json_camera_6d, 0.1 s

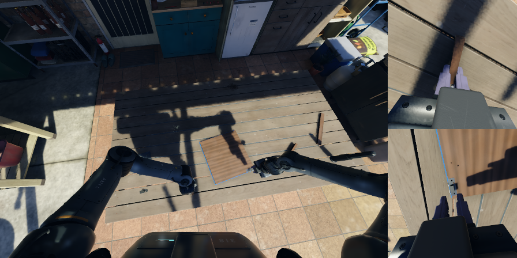R 387 255 819, -1 36 93, -33 -88 34, 20. L -35 367 848, 0 36 93, -90 41 -16, 13. Base. Head 0 69. Camera 944, 0 -36 -93
{"right": {"position": [0.387, 0.255, 0.819], "rotation": [-0.944, 0.303, -0.131, -0.330, -0.881, 0.340], "gripper": 0.020}, "left": {"position": [-0.035, 0.367, 0.848], "rotation": [0.445, 0.834, -0.327, -0.895, 0.415, -0.163], "gripper": 0.013}, "base": [0.000, 0.000, 0.000], "head": [0.001, 1.200]}

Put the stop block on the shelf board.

{"right": {"position": [0.384, 0.254, 0.818], "rotation": [-0.940, 0.313, -0.138, -0.342, -0.879, 0.333], "gripper": 0.020}, "left": {"position": [-0.035, 0.366, 0.846], "rotation": [0.446, 0.834, -0.325, -0.895, 0.415, -0.161], "gripper": 0.000}, "base": [0.000, 0.000, 0.000], "head": [0.002, 1.200]}
